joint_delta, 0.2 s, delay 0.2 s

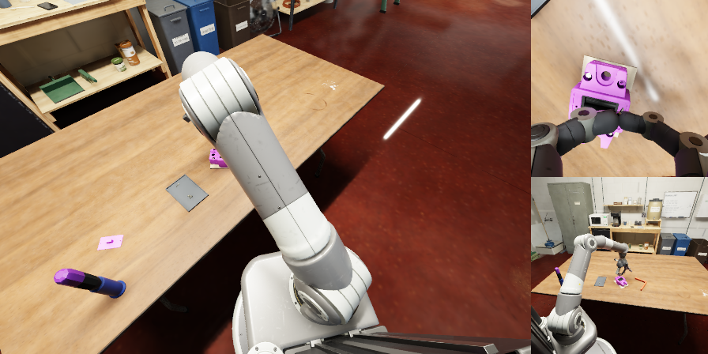R joints -36 43 -26 80 -1 75 -15, 652 208 86, -5 0 -100, 100 0 -5, 0, tips 0 -13 158, 30 118 163, 0 8 160, -30 115 165. Torso joints 633. Base. Camera 10 143 731, 56 -11 -82, -19 -98 0

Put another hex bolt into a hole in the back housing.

R489529495456466554509501t500502499i500501499m500498500r500505495
